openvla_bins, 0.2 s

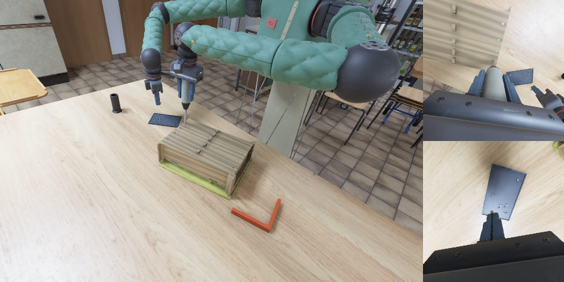R -262 -189 1038, -3 77 64, 37 61 -70, 2. L -98 -172 816, -11 78 61, -88 -36 31, 37. Base. Camera 621, 9 -77 -63

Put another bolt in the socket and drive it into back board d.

131 119 117 136 179 121 0 128 128 129 128 128 128 62 128 128 128
